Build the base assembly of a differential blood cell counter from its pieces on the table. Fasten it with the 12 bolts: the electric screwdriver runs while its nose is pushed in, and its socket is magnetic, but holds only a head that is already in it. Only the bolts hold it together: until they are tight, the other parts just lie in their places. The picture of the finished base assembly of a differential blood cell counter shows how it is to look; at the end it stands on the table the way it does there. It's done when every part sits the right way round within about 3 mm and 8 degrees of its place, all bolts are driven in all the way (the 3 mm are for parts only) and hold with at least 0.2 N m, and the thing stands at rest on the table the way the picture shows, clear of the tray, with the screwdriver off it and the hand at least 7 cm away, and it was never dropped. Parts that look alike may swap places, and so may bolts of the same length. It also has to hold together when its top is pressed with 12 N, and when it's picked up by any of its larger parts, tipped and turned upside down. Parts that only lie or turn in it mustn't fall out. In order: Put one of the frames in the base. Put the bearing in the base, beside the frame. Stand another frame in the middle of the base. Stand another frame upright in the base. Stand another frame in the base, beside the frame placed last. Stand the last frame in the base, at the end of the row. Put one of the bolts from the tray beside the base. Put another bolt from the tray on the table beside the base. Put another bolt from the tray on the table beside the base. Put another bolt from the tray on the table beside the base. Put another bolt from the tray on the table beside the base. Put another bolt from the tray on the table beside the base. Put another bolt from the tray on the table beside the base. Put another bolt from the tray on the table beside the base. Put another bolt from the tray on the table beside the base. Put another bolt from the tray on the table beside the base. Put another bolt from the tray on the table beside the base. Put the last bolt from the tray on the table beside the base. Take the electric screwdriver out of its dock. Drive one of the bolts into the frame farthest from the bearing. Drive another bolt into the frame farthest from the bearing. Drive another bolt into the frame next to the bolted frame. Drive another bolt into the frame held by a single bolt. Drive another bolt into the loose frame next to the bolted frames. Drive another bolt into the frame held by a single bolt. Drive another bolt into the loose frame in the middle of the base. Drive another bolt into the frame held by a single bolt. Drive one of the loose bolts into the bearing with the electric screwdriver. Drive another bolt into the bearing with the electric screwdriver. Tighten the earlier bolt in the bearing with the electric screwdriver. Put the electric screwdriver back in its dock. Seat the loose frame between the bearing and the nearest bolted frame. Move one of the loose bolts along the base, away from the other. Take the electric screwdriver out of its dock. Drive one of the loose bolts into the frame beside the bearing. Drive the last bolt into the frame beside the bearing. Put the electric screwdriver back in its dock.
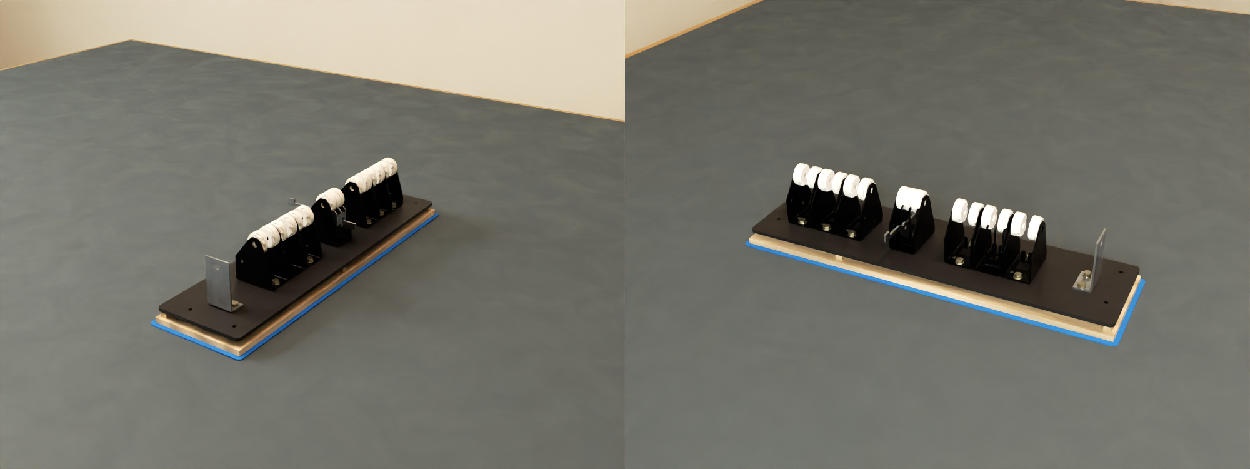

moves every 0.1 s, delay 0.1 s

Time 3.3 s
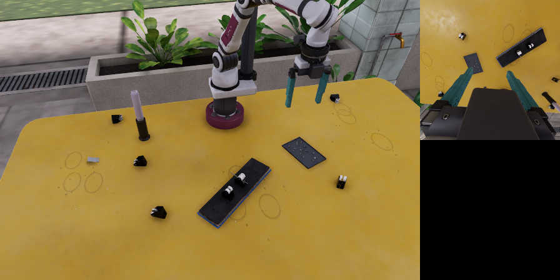C543 R566634435501600499401500485080

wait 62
R500501500500501500500
R506509497500509500500
R514519494500519500460
R520529491500529500460
R525537490500537500460
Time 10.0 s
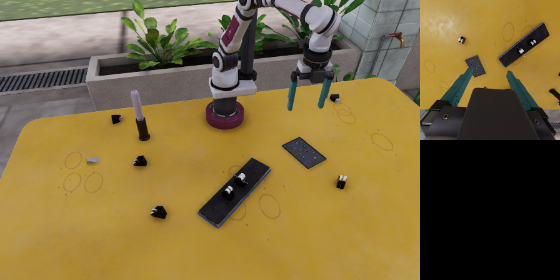C543 R570640434500600500400500505073

R528542491500541500466
R531543493499543499500
R532543493499543499500
R532543491499542499500
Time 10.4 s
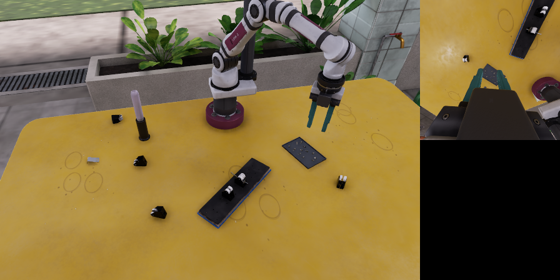C543 R582658430499600501422498562032

R532543491499543499500
R532543492499543499500
R534544493499543499500
R536543493498542499500
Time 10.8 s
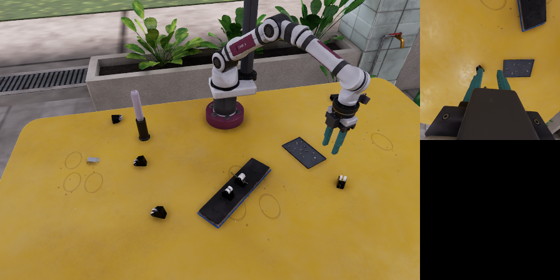C543 R595678427498600502475497597032

R536544495498541499500
R533545497499538499500
R523540498499526498500
R511533498498512498500
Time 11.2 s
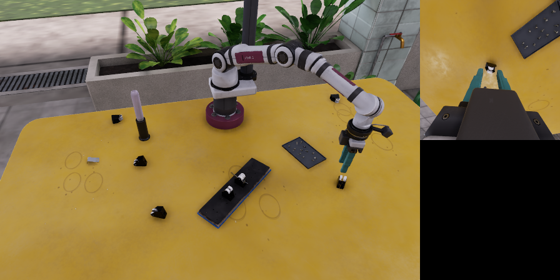C543 R608695426498600503528498596032

R505520499
R502507499
hold
R500500500500500500500
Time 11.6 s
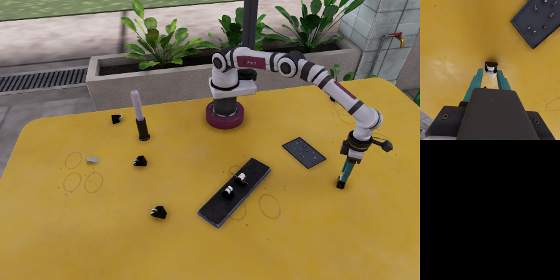C543 R611704425499600502538499592032

R500500500
hold
hold
hold
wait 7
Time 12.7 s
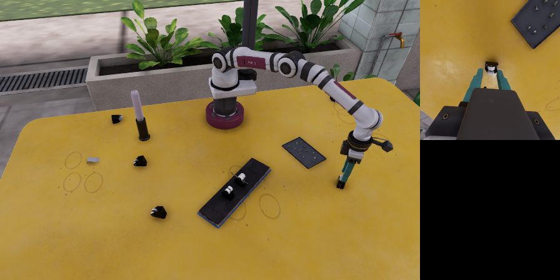C543 R611704425499600502538499592032

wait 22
R500501500
R501505500
R501510500500499500500
R501510500
R500508500
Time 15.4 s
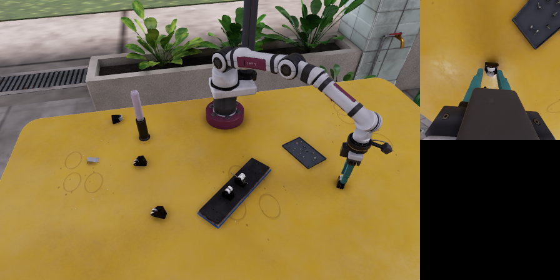C543 R611707425499600502537499593032

R500505500
R500503501
hold
R500501500
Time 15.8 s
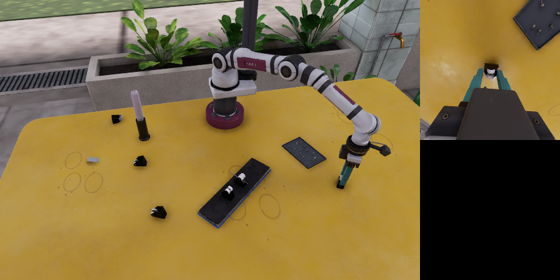C543 R611709426499600502537499593032

hold
R500500500500499500468
hold
hold
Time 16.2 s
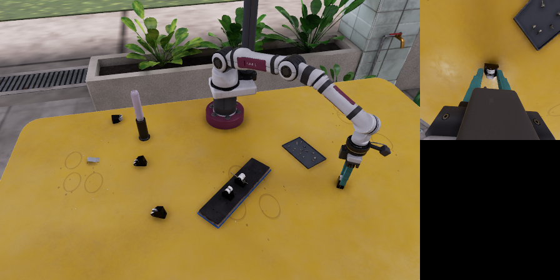C543 R611709426499600502536499593027

hold
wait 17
R500498500
R500494501
R500489501
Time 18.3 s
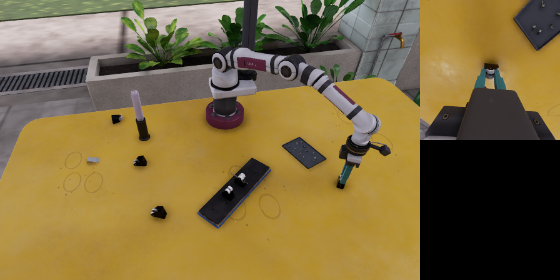C543 R611709426499600502536499593018

R499486501
R495486497500499500500
R485488489500496500500
R476490480501491500500
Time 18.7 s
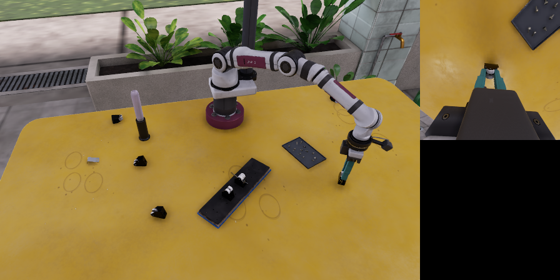C543 R609703425500600501535499594018

R468494473501488500500
R463497470500486500500
R461499470499485500500
R460499471499485501500
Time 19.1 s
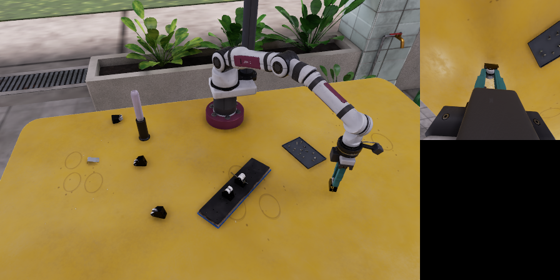C543 R595700413501600502516498599018

R458498474500485501500
R455497477500485500500
R452496478500485500500
R451497480499485501500
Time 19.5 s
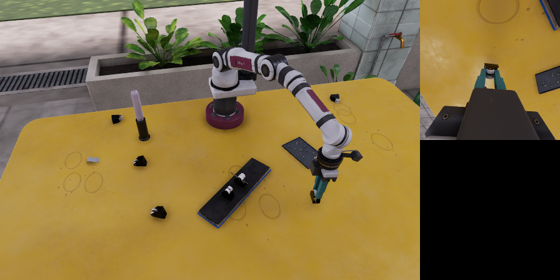C543 R579699402501600501496499600018

R451499481499485501500
R451500483500485500500
R450500487500485500500
R450499490499485501500
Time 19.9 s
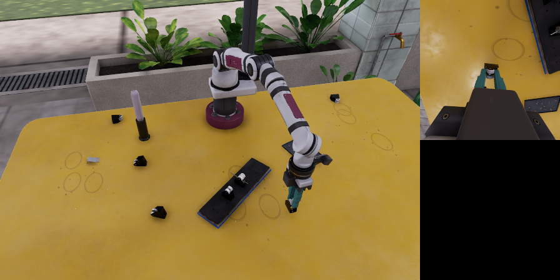C543 R557699394501600501473499596018

R450497491499485501500
R450497491500485501500
R451498492500485501500
R451499495500485501500
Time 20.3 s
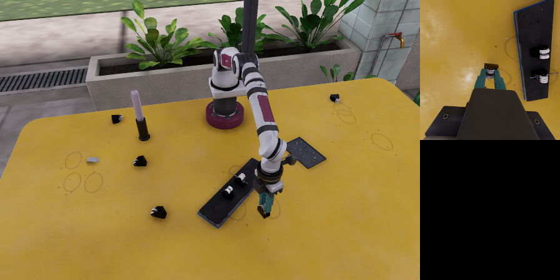C543 R535698389501600500452501588018

R451498497499485500500
R452499499499486500500
R452501501500486501500
R459507501500488501500
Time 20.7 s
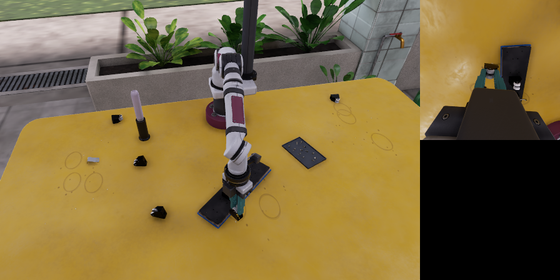C543 R511697387502600499432502573018

R477516501500493501500
R492517501
R499509501
hold
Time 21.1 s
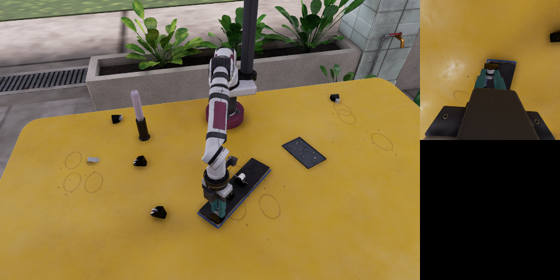C543 R503703388501600499425502566018

hold
hold
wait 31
R500501500
R500502503
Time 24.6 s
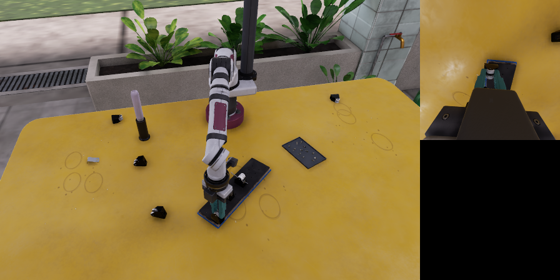C543 R503703388501600499425502566018

R500504505
R500504504
R499503502
R499502501
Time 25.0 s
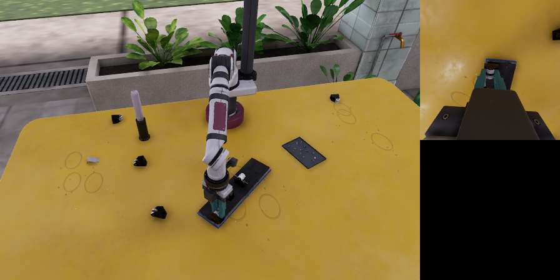C543 R503705389501600499425502567018

R499502500
hold
hold
hold
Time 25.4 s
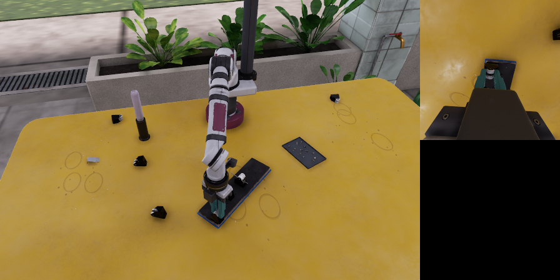C543 R502705389501600499425502567018

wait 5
R499501501
R498501501
hold
hold
hold
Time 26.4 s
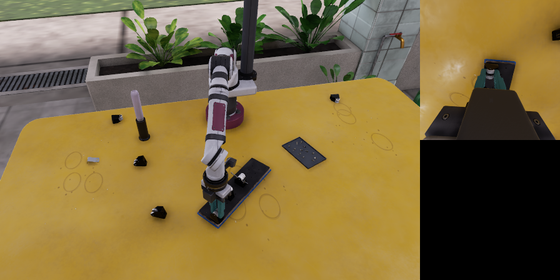C543 R502705390501600499425502566018

hold
R500501500500500500514
R500501500500500500511
hold
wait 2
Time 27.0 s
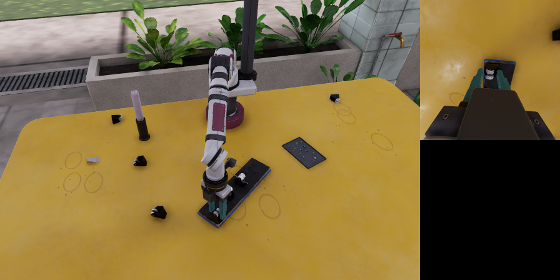C543 R502706390501600499425502566029

R500495500
R499489500
R499486500
R500486499
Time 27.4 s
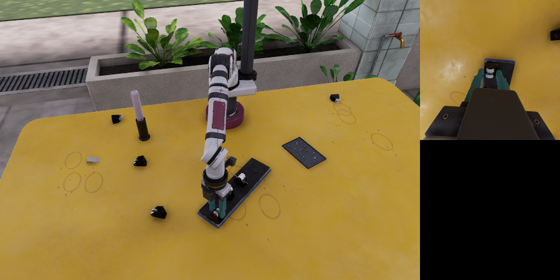C543 R502702390501600499425502566029

R500490499
hold
hold
hold
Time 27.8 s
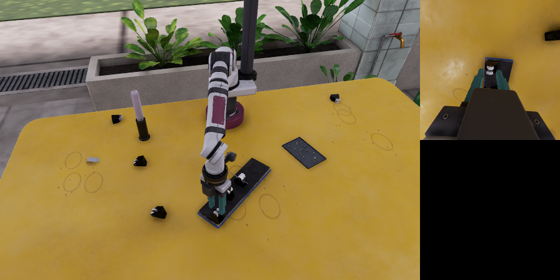C543 R502699389501600499425502566029

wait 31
R495499500500497500500
R483496500498491501500
R469495500497485502511
R458494502497478503500
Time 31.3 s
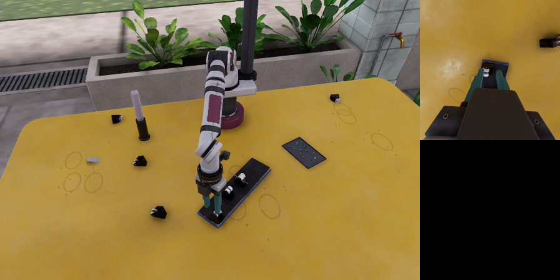C543 R494698389500600496417502556029

R450495504496474504500
R448495505496473504500
R448496507497473505500
R446497511498473507500
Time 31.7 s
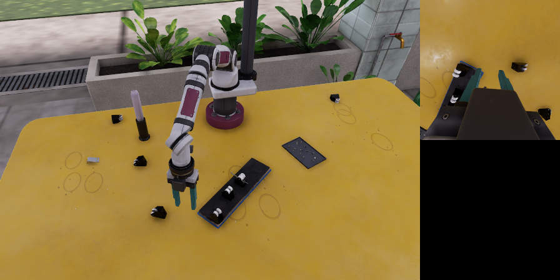C543 R475696391498600491403501524040

R446498514498473508500
R447499515498473508500
R449500516499474509500
R450501518501474510500
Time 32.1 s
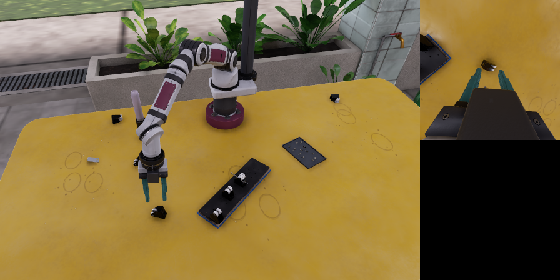C543 R452695397493599485402490483040

R451501521502474510500
R451500523502474510500
R452500524502475510500
R455500526504475510500
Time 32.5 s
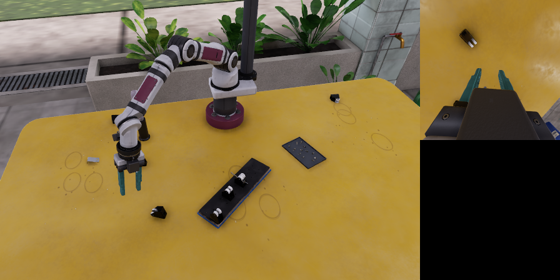C543 R430696406486597483418478447040

R457500528505475510500
R459501530505475511500
R459503532506476511500
R458504533507476511500
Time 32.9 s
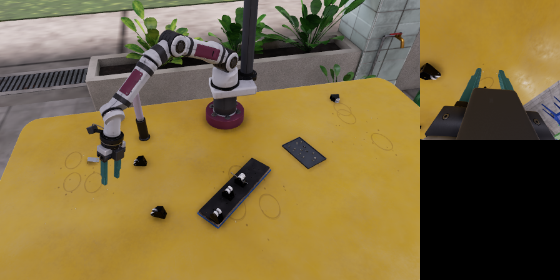C543 R411696419478596482448473419040

R458505534508476511500
R461506536509477510500
R463507538510477510500
R465508538511478510500
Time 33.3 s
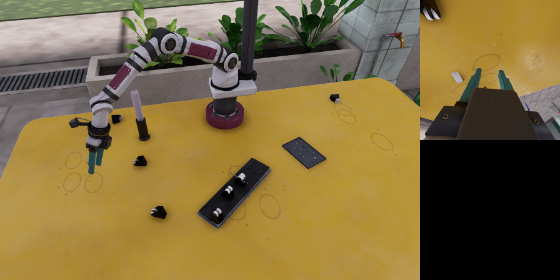C543 R391699437469594484489480403040

R467509538511479510500
R469513538511479509500
R475517533510483507500
R487521520506491504500
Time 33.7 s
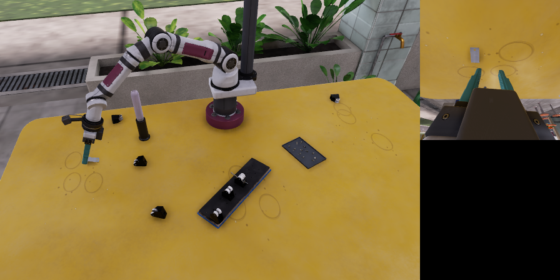C543 R379704451463592487518494402040

R496520508503497502500
R500511502
hold
hold
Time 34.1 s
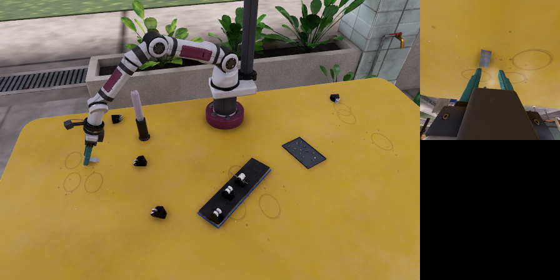C543 R377710455461591489524498403040

hold
R500500500
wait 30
R500500501
R502503506500503500500
R504506511500505500500
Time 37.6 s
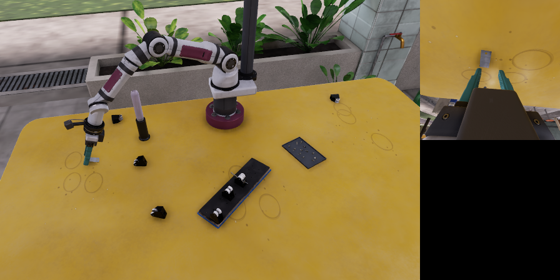C543 R377710456460591490522498402040

R503508510500505500500
R502509506
R501507503
R500505501
